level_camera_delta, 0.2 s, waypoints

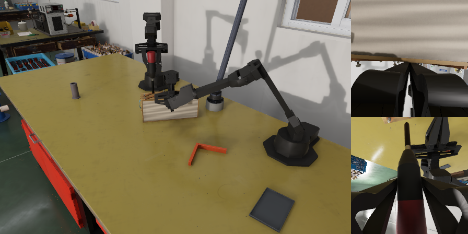R -103 373 1098, 6 65 -76, 100 -1 7, 36. L -24 529 1114, -9 31 95, -100 1 -10, 0. Camera 664, 0 50 86, 100 -1 0

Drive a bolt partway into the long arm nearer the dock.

R481499495501505501490 L500500500500500500500
